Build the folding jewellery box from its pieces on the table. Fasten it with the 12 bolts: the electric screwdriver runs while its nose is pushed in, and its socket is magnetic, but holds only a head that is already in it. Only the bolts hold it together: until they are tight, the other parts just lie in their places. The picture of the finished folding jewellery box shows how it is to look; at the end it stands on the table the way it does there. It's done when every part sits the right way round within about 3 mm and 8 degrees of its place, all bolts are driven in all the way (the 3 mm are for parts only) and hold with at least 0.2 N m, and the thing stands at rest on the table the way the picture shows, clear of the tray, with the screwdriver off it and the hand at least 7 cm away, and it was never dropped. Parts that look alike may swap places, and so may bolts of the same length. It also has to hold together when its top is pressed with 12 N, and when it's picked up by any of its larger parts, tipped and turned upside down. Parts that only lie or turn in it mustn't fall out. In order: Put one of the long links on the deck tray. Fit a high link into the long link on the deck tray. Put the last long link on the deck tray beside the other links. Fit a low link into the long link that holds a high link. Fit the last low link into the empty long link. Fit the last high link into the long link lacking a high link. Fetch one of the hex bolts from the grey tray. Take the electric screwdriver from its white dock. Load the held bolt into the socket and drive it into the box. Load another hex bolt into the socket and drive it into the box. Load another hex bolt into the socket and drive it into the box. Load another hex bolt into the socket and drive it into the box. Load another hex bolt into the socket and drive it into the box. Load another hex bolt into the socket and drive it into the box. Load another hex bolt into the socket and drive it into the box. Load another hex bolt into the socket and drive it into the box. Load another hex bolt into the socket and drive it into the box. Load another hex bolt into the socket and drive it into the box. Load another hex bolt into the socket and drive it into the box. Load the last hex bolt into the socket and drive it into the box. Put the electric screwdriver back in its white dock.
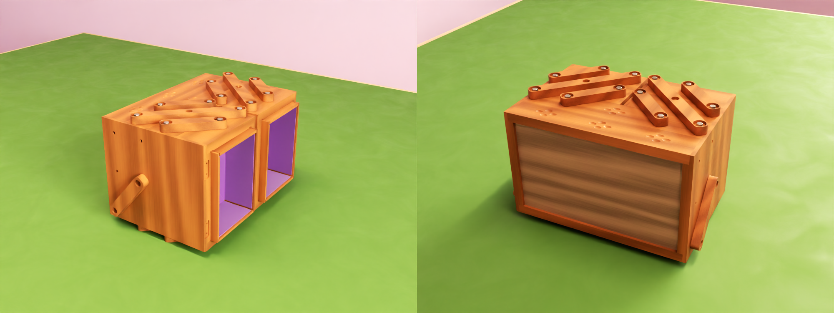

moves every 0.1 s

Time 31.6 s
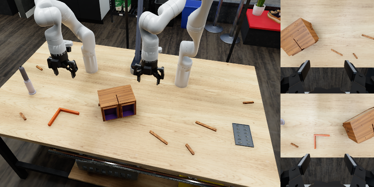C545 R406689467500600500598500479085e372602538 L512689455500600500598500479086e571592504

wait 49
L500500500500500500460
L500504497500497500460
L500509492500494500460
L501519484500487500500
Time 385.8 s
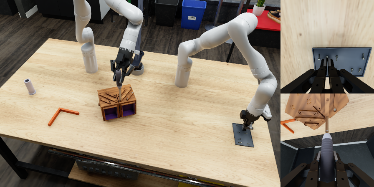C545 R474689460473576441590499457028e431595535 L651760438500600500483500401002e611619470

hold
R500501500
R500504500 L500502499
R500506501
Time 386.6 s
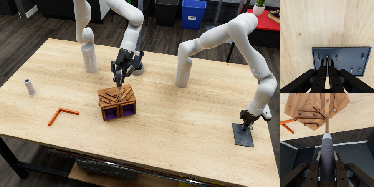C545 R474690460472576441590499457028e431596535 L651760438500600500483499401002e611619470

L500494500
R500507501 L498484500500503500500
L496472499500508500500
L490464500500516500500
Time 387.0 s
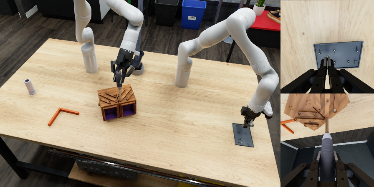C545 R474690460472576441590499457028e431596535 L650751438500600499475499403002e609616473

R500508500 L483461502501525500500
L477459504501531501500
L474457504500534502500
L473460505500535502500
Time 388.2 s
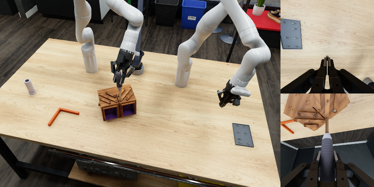C545 R474691460472576441590499457028e431596534 L607718445478598505403478512002e604596505

L461498506496526515500
R500508501 L461499507496525516500
L461499507495524516500
R500509501 L461500507494523517500
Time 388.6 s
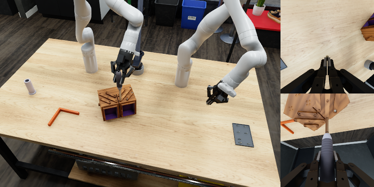C545 R474691460472576441590499457028e432596534 L590716448460591509422461548002e609598505

L460500507493522519500
R500509500 L460500506491521521500e532516494
L461499505490520522500
L462499506489519523500
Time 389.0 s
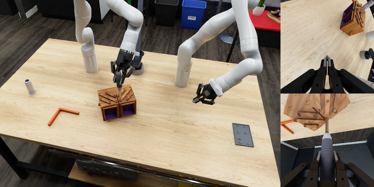C545 R474691460472576441590499457028e431596534 L573716451438578513455452575002e620604503

L461498507488518524500
L462499507487517524500
L462499507486515525500
L462499507486513526500
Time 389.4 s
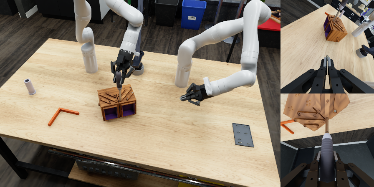C545 R474691460472576441590499457028e432596534 L556715454418555517493461592002e637617498

L462499508485512526500
L462499507484510526500
L461499508484508525500
L460500508485506524500
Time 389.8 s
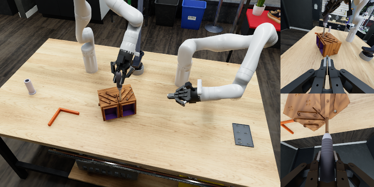C545 R474691460473576441591499457028e431596534 L539714457406527521518486597002e654642490

L461501508488504519500
L465502507493501512500
L473502505497500506500
L483503503
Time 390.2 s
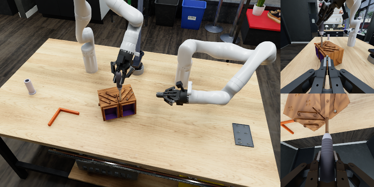C545 R474691460472576441590499457028e432596534 L526714460403513522522500598002e658662481

L491503502
hold
hold
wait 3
R500506500
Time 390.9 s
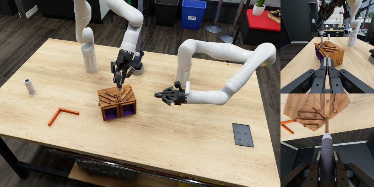C545 R474691460472576441590499457028e432596534 L525715460403514521521499598002e658664480

R500501501
R501493501
R505480501
R512466500
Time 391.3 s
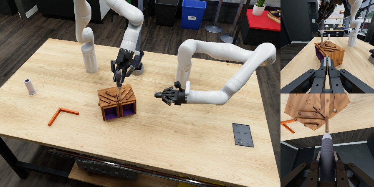C545 R475688460472576441590500457028e431596535 L525715460403514521521499598002e658663480

R527463499
R540475497
R550482497
R551484497
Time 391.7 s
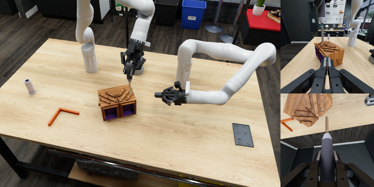C545 R491675460473577442590499457028e440599531 L525715460403514521521499598002e658663480

R550484497
R548484498
R547487499
R544491498498500500500
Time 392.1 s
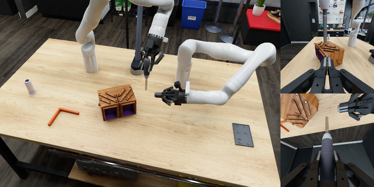C545 R512669459473577442590499457028e458609527 L525715460403514521521499598002e658663480

R533496498
R520499498
R509500498
hold
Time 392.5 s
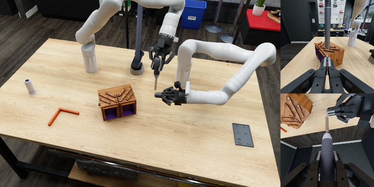C545 R522668459472576441590499456028e469616527 L525715460403514521521499598002e658663480

hold
R500499500
hold
hold
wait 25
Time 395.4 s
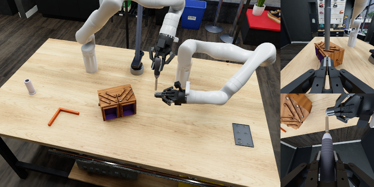C545 R522668459472576441590499456028e468615527 L525715460403514521521499598002e658663480

R500501501
R499505501
R498509501
R498508500
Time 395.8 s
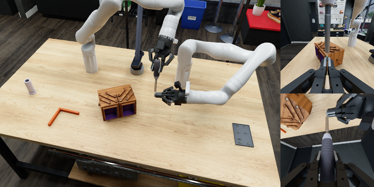C545 R521671459472576441590499456028e468615527 L525715460403514521521499598002e658663480

R500506500e498502495
R501504500
R500505500
R500503500
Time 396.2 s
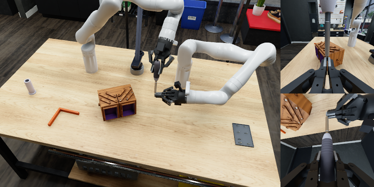C545 R522673459472576441590499456028e467616525 L525715460403514521521499598002e658663480

R500502499
R499501499
R498501499
R501501500 L500499500
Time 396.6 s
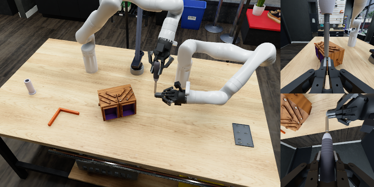C545 R521674459473576441590499456028e467615525 L525715460403514521521499598002e658663480

R503501501
R500502503
R497502502
R498502498
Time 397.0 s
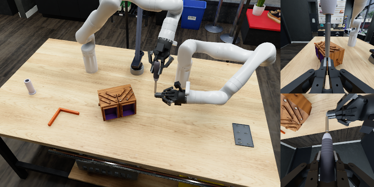C545 R521674459473576441590498457028e466615525 L525715460403514521521499598002e658663480

R501501497501500501500
R502502500
R501502504
R499502501
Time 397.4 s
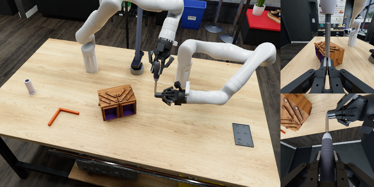C545 R522674459472575440590499457028e467615525 L525715460403514521521499598002e658663480

R498502498
R500502498
R502502500
R501503501
